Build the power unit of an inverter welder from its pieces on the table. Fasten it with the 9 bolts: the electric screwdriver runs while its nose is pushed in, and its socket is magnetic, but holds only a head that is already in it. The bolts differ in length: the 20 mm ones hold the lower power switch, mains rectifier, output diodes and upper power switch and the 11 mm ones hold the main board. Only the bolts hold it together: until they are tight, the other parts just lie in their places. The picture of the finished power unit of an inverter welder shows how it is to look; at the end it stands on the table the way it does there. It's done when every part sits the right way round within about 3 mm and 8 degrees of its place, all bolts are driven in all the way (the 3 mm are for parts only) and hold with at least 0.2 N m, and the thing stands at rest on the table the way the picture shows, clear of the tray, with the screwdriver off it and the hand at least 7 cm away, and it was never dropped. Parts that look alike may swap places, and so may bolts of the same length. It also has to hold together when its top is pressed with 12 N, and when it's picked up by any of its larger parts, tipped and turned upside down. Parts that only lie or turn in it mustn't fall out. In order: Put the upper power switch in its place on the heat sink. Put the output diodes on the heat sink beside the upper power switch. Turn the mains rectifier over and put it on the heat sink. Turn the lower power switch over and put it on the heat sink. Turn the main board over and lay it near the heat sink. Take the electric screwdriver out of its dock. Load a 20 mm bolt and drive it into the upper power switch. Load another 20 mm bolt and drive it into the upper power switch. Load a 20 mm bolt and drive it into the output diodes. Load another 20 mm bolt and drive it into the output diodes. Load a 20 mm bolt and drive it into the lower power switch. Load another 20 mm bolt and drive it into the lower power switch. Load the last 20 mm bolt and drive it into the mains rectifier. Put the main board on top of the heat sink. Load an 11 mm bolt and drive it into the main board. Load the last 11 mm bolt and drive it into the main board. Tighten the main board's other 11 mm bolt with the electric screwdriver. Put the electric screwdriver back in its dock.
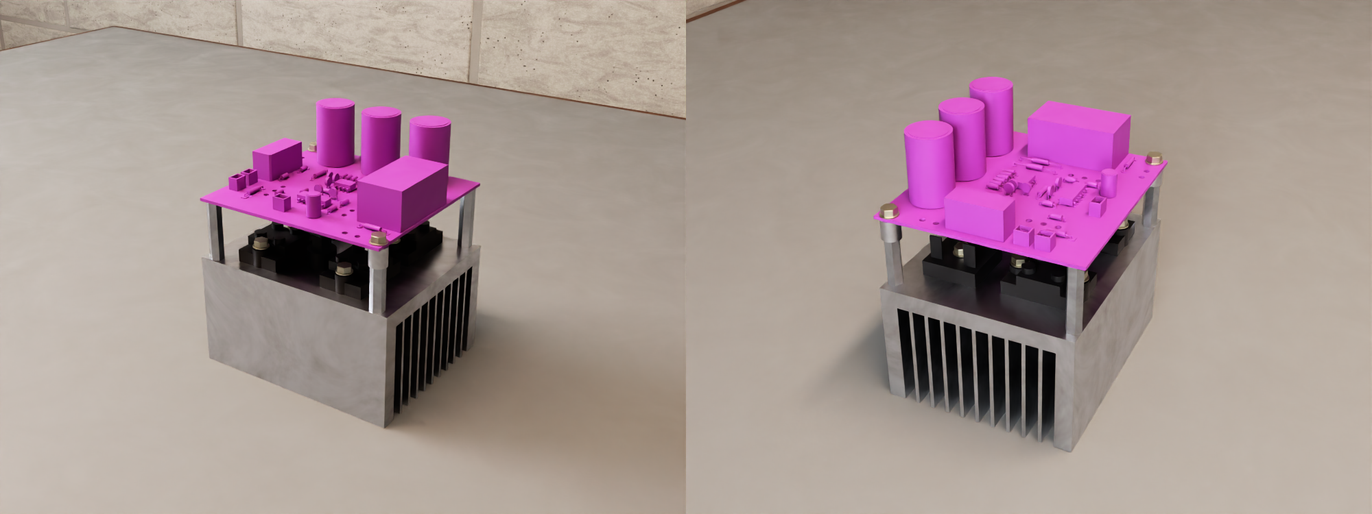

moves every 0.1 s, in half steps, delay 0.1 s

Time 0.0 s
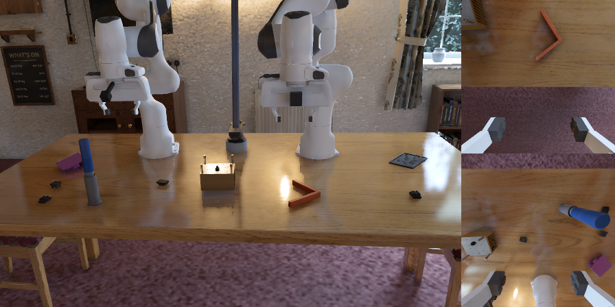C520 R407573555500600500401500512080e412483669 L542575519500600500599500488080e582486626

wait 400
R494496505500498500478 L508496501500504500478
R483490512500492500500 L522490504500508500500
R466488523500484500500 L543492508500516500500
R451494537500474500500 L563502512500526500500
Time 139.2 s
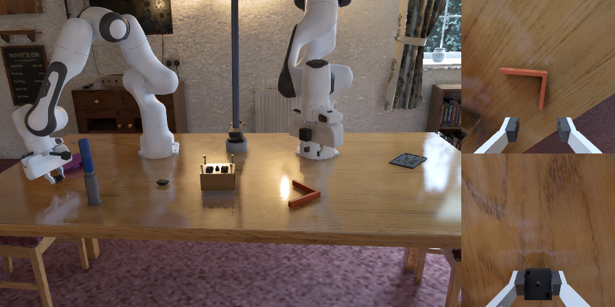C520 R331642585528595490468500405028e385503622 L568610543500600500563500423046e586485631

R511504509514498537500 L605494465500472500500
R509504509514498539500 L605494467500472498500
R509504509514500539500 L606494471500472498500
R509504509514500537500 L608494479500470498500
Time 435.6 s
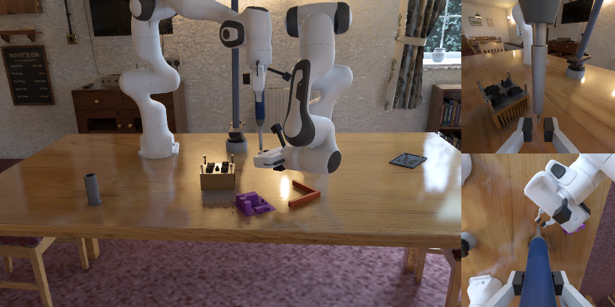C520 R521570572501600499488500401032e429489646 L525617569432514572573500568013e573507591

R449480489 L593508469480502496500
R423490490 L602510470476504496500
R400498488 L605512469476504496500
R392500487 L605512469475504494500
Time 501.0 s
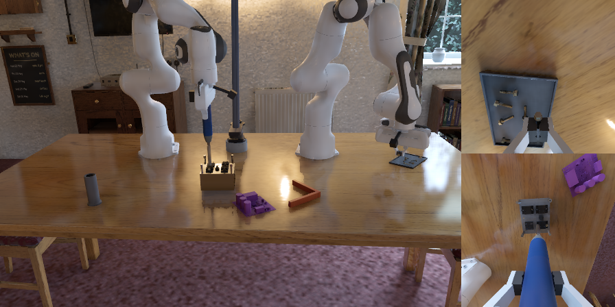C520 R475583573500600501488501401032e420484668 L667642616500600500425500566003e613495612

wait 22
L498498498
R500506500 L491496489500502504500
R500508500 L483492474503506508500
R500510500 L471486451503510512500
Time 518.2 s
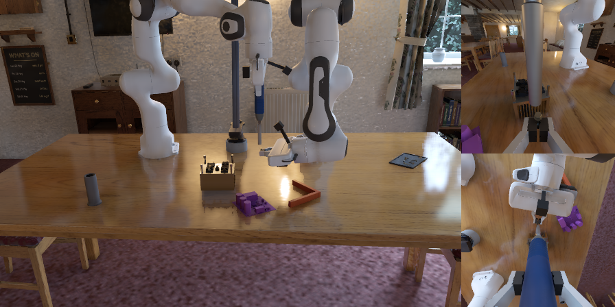C520 R521564570500600501488501401032e430489645 L521617571405512529529500596003e577499600

hold
hold
R500496500
hold
hold
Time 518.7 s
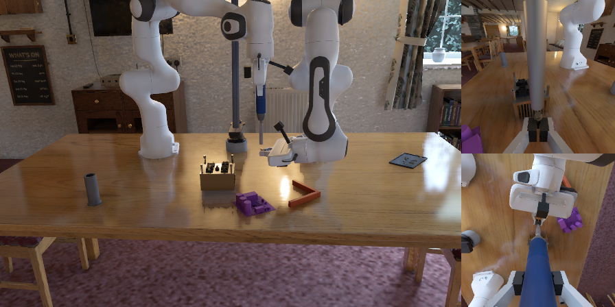C520 R521564570500600501488501401032e430489644 L521617571405512529529500596003e577499600

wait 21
R500500500
R498508502
R498518502
R498520502
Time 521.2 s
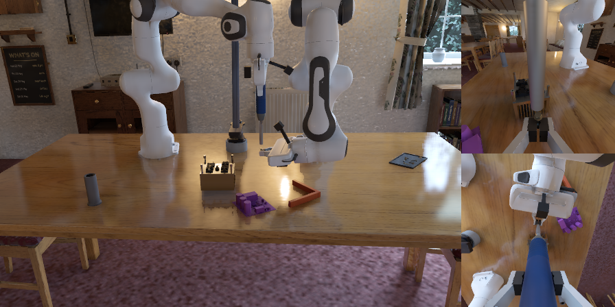C520 R521565571500600501488501401032e430489644 L521617571405512529529500596003e577499600

R500516500
R500512500
R500510500
R500512500
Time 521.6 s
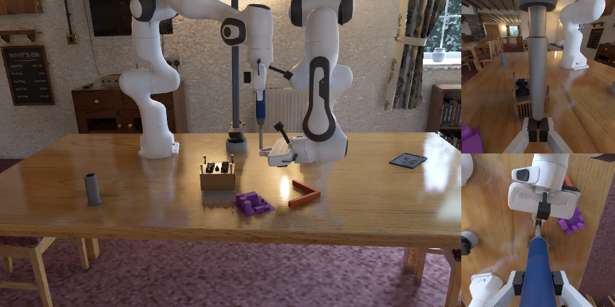C520 R521568571500600501488501401032e430490644 L521617571405512529529500596003e577499600

R500514500 L500496500
R500512500
hold
hold
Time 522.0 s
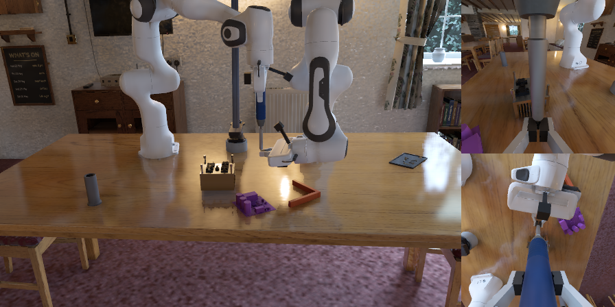C520 R521570570501600501488501401032e430490643 L521617571405512529529500596003e577499600

hold
R500500500
R500496500
hold
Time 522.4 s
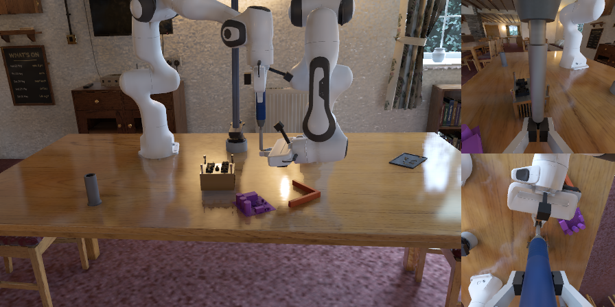C520 R521569570500600501488501401032e430490643 L521617571405512529530500596002e577499600

hold
hold
R500500500
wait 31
L500500500500500500514
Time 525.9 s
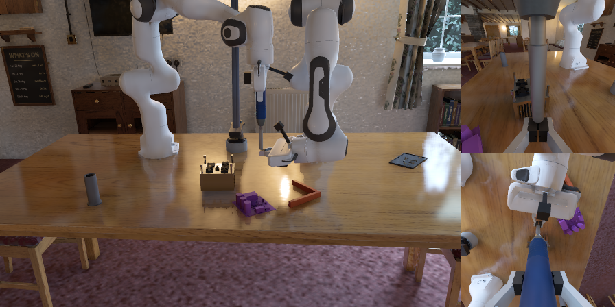C520 R521569571500600501488501401032e430490644 L521617571405512529529500596002e577499600

L500500500500500500511
hold
R500498500
hold
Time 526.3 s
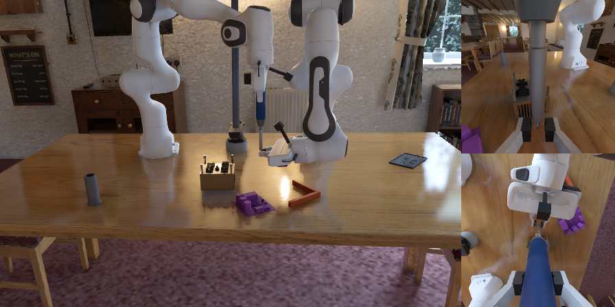C520 R521570571500600501488501401032e430490643 L521617571405512529529500596013e577499600

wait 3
L508500497
L523498492
R494492499 L547498485492500499500
R484484498 L572502477481502494500
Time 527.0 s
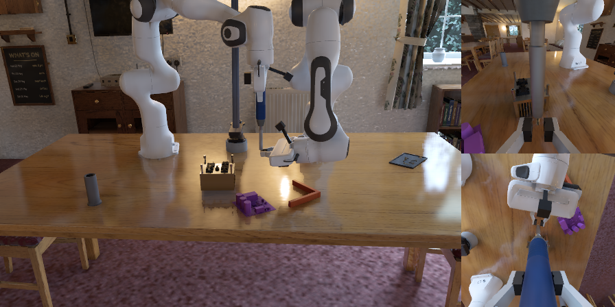C520 R521569571500600501488501401032e430490644 L524616570405512529529500596013e579499600

R461482494 L592506471471504491495
R433490489 L599510468465506487500
R408498485 L603512470462508486500
R398498484 L603512468460510486500
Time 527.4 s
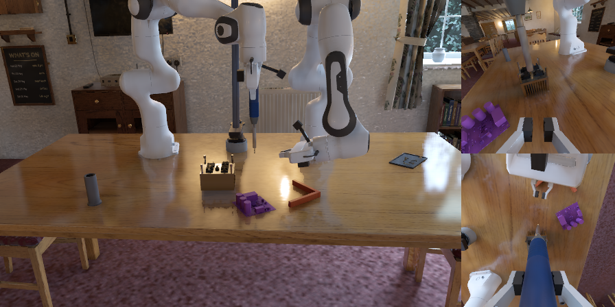C520 R511567569501600501488501401032e426487651 L543618564407525528533519592007e585497602

R400502486 L603514468460512486500
R406512487 L603514468462514486500
R431528491 L605514465464514485500
R463544496 L605514467464516485500
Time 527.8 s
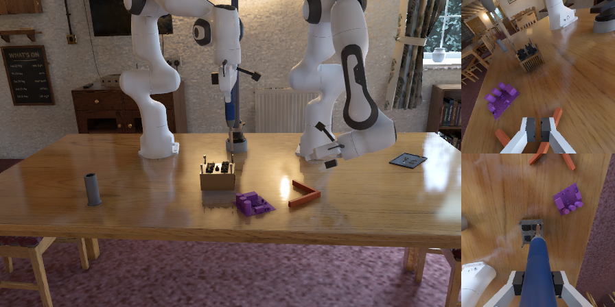C520 R490569566501600501488501401032e422484659 L565621558413541526544540581007e590496602

R490548499 L605514467464516483500
R500536500 L605512467464518483500
R502518500 L608514471464520483500
L608514479464522483500e511506493
